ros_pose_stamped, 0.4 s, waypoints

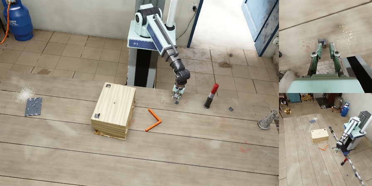R 458 266 53, 1 0 -100, -22 -98 0, 24. Base. Camera 1575 2 1339, -66 0 -75, -9 99 8
pose: {position: {x: 0.4576, y: 0.2661, z: 0.0528}, orientation: {x: 0.994, y: -0.109, z: 0.003, w: 0.001}}
gripper: {position: 0.0242}
base: {forward: 0.0000, left: 0.0000, turn_left: 0.000}

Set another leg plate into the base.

pose: {position: {x: 0.4565, y: 0.2684, z: 0.0217}, orientation: {x: 0.994, y: -0.109, z: 0.001, w: 0.000}}
